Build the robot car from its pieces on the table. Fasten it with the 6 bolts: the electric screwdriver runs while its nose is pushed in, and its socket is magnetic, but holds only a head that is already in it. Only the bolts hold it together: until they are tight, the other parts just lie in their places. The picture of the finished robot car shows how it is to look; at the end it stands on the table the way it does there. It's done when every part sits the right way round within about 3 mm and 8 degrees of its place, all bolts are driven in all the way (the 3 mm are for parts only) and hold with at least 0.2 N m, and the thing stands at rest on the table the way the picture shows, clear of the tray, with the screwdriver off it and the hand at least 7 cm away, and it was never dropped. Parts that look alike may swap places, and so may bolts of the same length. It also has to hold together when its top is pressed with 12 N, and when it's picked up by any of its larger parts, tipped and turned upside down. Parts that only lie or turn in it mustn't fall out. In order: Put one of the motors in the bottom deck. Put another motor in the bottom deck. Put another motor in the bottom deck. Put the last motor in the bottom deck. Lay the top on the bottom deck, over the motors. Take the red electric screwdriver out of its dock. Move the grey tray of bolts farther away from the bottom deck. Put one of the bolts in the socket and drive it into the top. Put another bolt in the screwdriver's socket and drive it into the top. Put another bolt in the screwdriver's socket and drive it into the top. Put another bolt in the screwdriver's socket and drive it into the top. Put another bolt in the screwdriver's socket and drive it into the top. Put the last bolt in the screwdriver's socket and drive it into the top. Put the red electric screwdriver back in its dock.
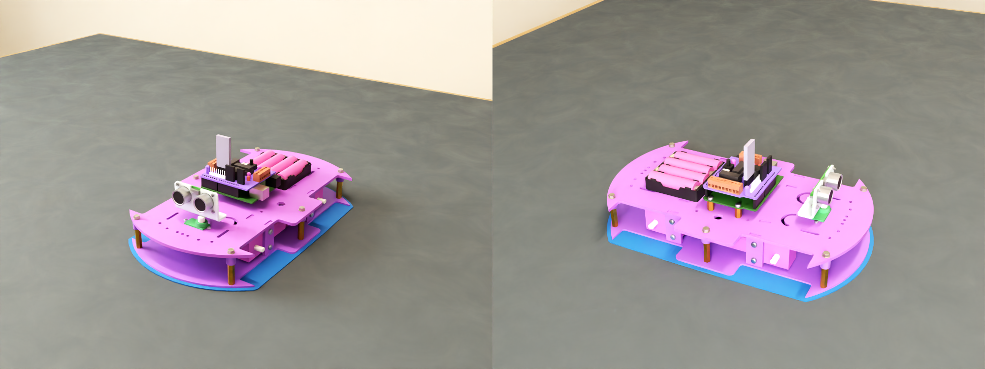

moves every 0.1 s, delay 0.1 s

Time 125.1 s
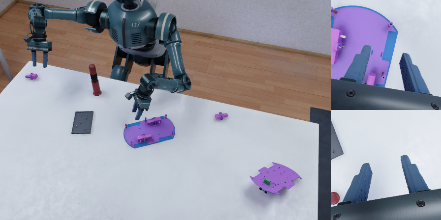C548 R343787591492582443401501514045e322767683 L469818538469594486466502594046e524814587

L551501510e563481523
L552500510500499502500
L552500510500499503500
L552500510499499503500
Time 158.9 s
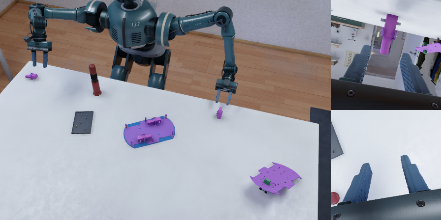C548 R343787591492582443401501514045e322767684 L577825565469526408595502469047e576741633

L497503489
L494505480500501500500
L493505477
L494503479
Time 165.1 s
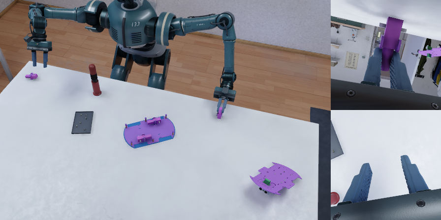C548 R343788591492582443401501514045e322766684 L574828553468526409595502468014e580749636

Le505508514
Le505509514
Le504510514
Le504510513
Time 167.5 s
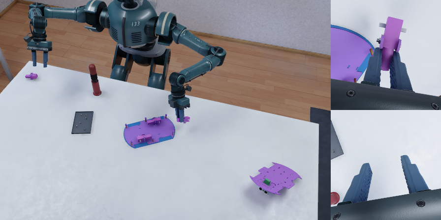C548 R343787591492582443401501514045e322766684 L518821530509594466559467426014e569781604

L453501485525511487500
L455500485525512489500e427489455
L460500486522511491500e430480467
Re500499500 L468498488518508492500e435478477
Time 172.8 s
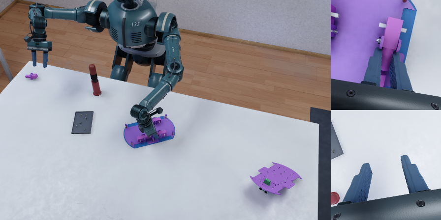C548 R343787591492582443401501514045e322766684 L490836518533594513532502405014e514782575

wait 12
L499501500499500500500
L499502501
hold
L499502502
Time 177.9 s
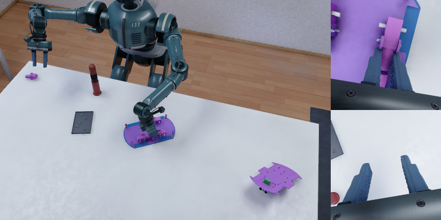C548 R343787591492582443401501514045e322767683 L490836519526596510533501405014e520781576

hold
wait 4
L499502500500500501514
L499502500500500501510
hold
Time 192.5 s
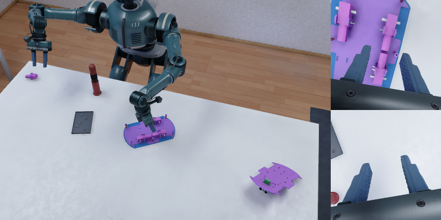C548 R342787592492582443401501514045e321767684 L486818519525596510533501405046e516773576

B487480500
B485476500
B482473500
B480469501
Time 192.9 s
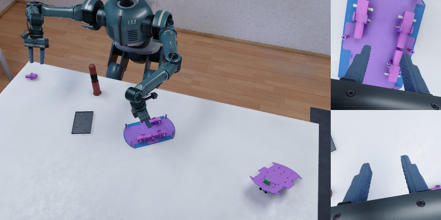C548 R336787599492582443401501514045e315767691 L480818526525596510533501405046e510773583

B478467501
B477464500
B476463500
B476462500
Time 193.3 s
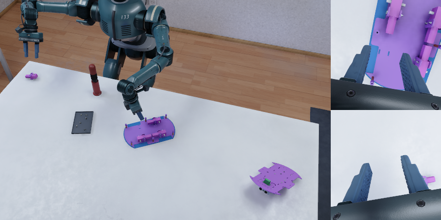C548 R326787612492582443401501514045e304767704 L469818539525596510533501406046e500773596

B475462500
B475462500
B476463501
B477464501
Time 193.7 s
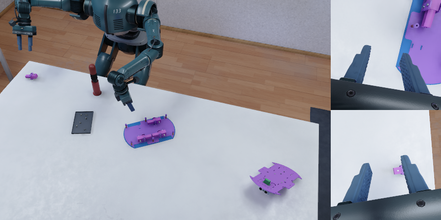C548 R313787627492582443401501514045e292767719 L457818554525596510533501406046e488773610

B479467500
B480470500
B482473500
B485476500
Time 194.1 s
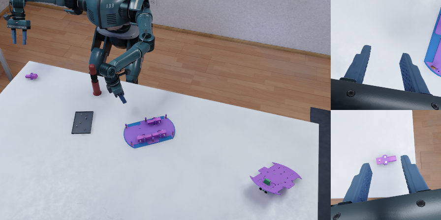C548 R303787640493582443401501514045e281767732 L446818567525596509533501406046e477773623

B488480500
B491485500
B493490500
hold
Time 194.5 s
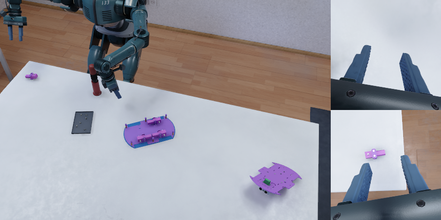C548 R296787647493582443401501514045e274767739 L439818574525596509533501406046e470773631

hold
hold
hold
hold
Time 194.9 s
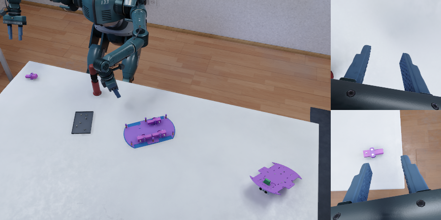C548 R295787648493582443401501514045e274767740 L439818575525596510533501406046e469773632

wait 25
R500501500500499500500
R500506497500493500500
R499513494500485500500
R498520492499477500500
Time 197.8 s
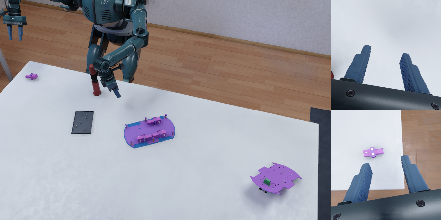C548 R295789648497582443400501507045e274768741 L439818575525596510533501406046e469773632

R498526491499471499500
R498528491499468499500
R499529491499467500500
R499529492499467500500
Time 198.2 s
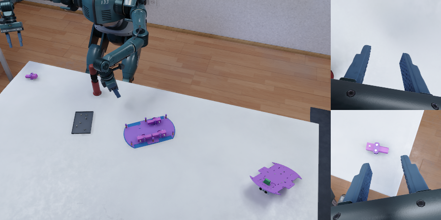C548 R294798644518581445404502471045e273771742 L439818575525596510533501406046e469773632

R498529493499467500500
R498528493499467500500
R498528493499467500500e504505472
R498528493499467500500 Le500500500
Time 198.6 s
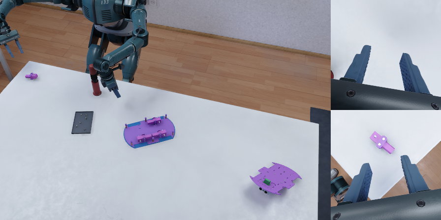C548 R292811641543580458429502430045e274775735 L439818575525596509533501406046e469773632

R499529493499469500500e507508466
R504532493500475501500
R508528492499483501500
R510525495
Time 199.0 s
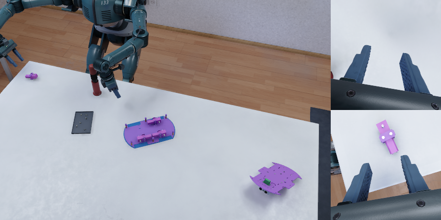C548 R292823637557580480465501406045e276778722 L439818575525596510533501406046e469773632

R508517497500498500500
R505507499
R502502499
hold
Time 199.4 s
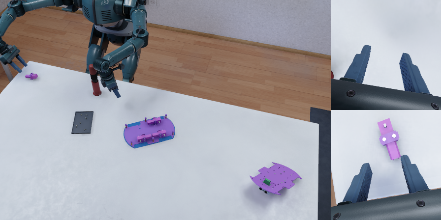C548 R295831635558580484472501404045e278781718 L439818575525596510533501406046e469773632

hold
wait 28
R502504497500497500491
R507511490500493501500
R511517487500491501500
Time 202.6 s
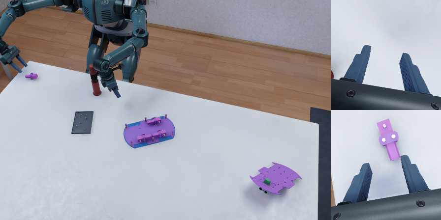C548 R295831635558580484473501404042e278781717 L439818575525596509533501406046e469773632

R512518489500493501500
R510516493500496501500
R509513496
R506510498
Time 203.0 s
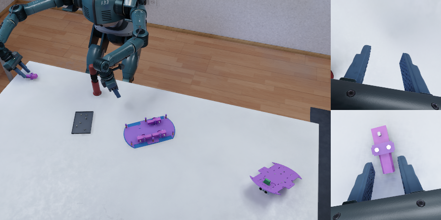C548 R300838630558581490483501401036e282784710 L439818575525596510533501406046e469773632

hold
hold
R500500500499500500463
hold
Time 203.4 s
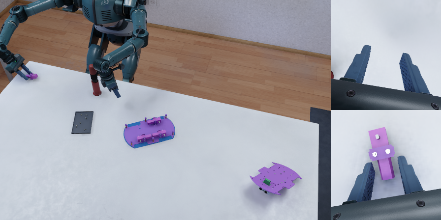C548 R302841629558581491483501401036e282786709 L439818575525596510533501406046e469773632

hold
hold
hold
hold
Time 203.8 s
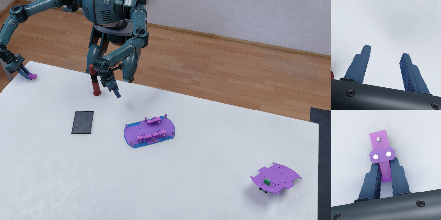C548 R302841629558581490483500401013e282786709 L439818575525596510533501406046e469773632

hold
R500500500
hold
hold
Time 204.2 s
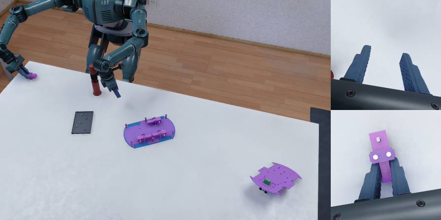C548 R302841630558581490483500401016e282786709 L439818575525596510533501406046e469773632

hold
hold
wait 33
R500499500
R500489500
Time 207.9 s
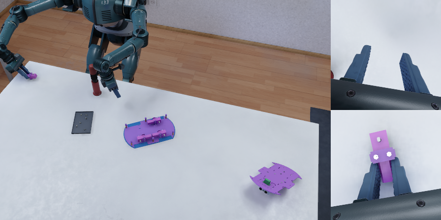C548 R302840629558581490483500401018e282786709 L439818575525596510533501406046e469773632

R500475500500499500500e498487500
R499463499495494505500
R499457499489489511500
R499464500484485515500
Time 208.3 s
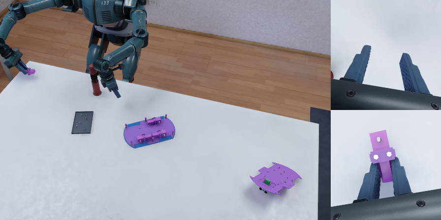C548 R301827629553584488492491401018e280779711 L439818575525596510533501406046e469774632

R499479501481482516500
R500492501481481517500
R500497501480481518500
R501499500480482518500e493497521
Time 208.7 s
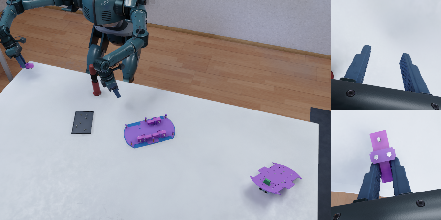C548 R301820629535591475523466409018e277777719 L439818575525596510533501406046e469774632

R500500500480482517500
R501499500481481517500
R501499500481481518500
R501497499480482518500
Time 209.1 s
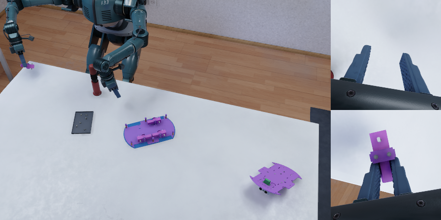C548 R301820628522589460553455428018e275776725 L439818575525596510533501406046e469773632

R502497500480482518500
R502497500480481518500
R503498500481481517500
R503498500481481517500
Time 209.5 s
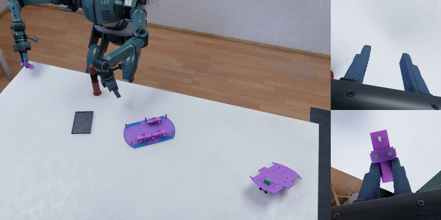C548 R303818628512579440581457460018e274778735 L439818575525596510533501406046e469773632

R503497501480482518500
R504497501480482518500
R505498501480481517500
R505504501481481517500
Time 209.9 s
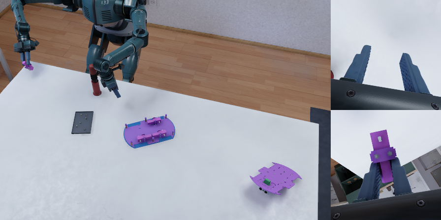C548 R305816628513562423596474495018e273779743 L439818575525596510533501406046e469773632

R504511501482483517500
R503518500485486514500
R502523500488489510500
R502521500493494505500
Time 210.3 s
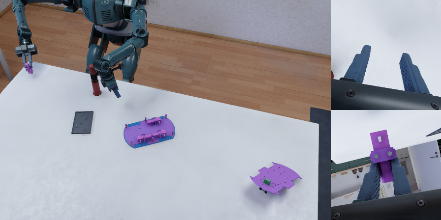C548 R307821629519546413598498521018e274781748 L439818575525596510533501406046e469773632

R501516501498498502500
R500508501
R500503500500500500500
hold
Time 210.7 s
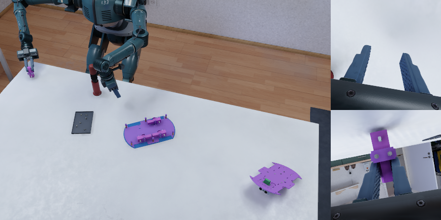C548 R307827629521543412597503525018e274785747 L439818575525596510533501406046e469773632

hold
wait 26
R500502500
R500503500
R501503501
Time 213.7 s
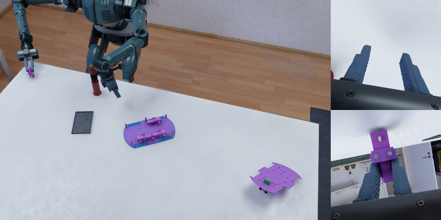C548 R307827629521543412597502525018e274785747 L439818575525596510533501406046e469773632

R501503501
R500504501
R500500500500500500500
hold
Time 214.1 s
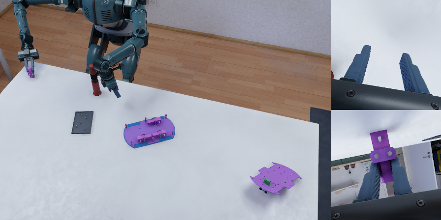C548 R308828629521543412597503525018e274786748 L439818576525596509533501406046e469773632

hold
hold
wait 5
R500500500500500500518
hold
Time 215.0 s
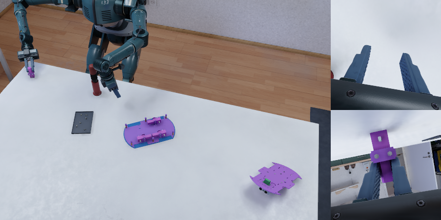C548 R308828629521543412597503525020e274786748 L439818575525596510533501406046e469773632

hold
hold
R499499504500500500510
R497495513
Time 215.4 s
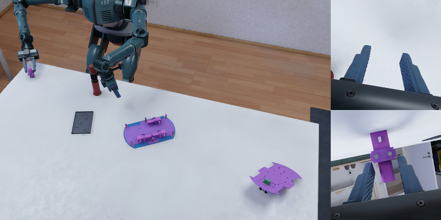C548 R308828629521543412597503525036e274786748 L439818575525596510533501406046e469773632

R494492521
R493490524
R494491522
R497493517
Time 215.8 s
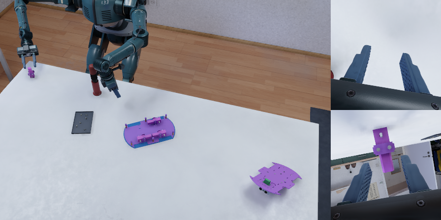C548 R306825637521543412597503524046e274781755 L439818575525596510533501406046e469773632

R498497510
R499499504
hold
hold
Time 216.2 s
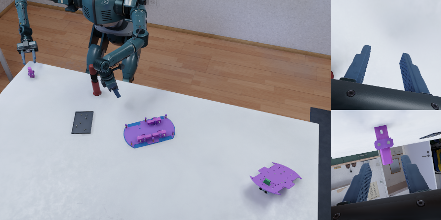C548 R304823642521543412597503524046e275778760 L439818575525596510533501406046e469773632

hold
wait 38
R499494500
R499487500
R500482501
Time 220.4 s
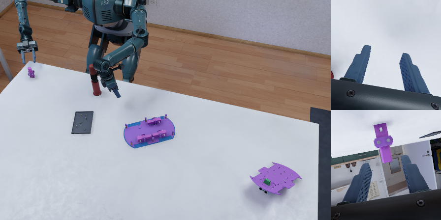C548 R304821642521542412597503524046e275778760 L439818575525596510533501406046e469773632

R500485501
R500490500
R500493500
R500494500
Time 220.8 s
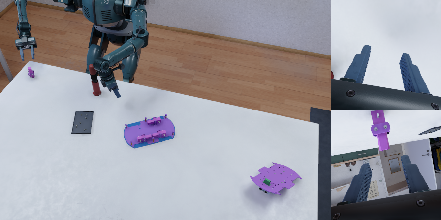C548 R304816642521543412597503525046e276776762 L439818575525596510533501406046e469773632

R500494500
R500494500
R500494500
R500494500
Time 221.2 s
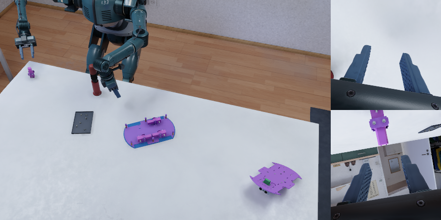C548 R305813642521543412597503525046e276776763 L439818575525596510533501406046e469773632

R500494500
R501493500
R501493500
R500493500
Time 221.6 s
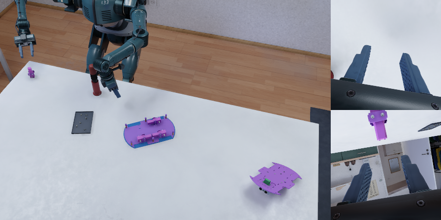C548 R305811642521543412597503525046e276775763 L439818575525596510533501406046e469773632

R499494500
R500494500e500495500
R500493500
R500491500e500488500
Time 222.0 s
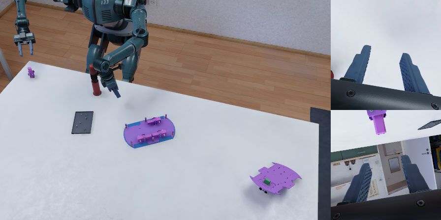C548 R305808642521543412597503525046e276774764 L439818575525596510533501406046e469773632

R500491500e500484498 Le500503500
R501489500e501481498
R501491499e502484498 Le500504500
R500490499e503481498
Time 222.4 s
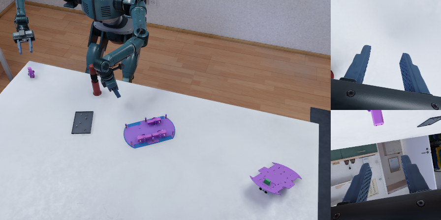C548 R305804642521543412597503525046e276768763 L439818575525596510533501406046e469773632

R500490500e505477497 Le501503499
R499489500e508469496 Le501504499
R499490500e512455492 Le502506498
R502483498e519434483 Le502503498
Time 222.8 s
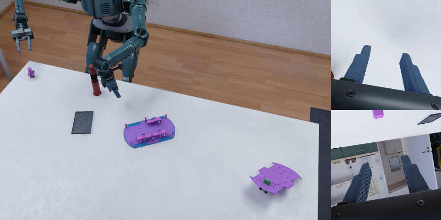C548 R302800642519543411598503522046e276761763 L439818575525596509533501406046e469773633

R510471496e532411474 Le502503498
R517457494e549391468 Le502503498
R525445494e562381465 Le502503498
R536436493e571384467 Le502503498
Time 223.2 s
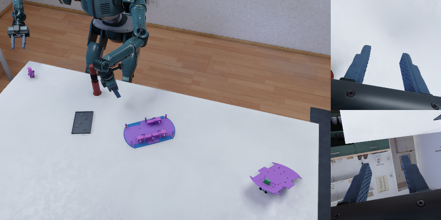C548 R294797644508543410599506512046e277752764 L439818575525596509533501406046e469772633

R547436492e573395468 Le502503498
R555443492e573411471 Le502503498
R558456494e569430475 Le501503498
Re562450480
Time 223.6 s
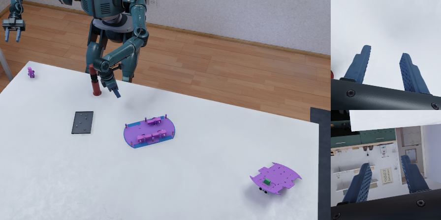C548 R292783642504538408599510508046e282733761 L439818575525596509533501406046e469772633

R545482499508483494500e553466486 Le501502499
Re542476492
Re529486497 Le501497500
hold
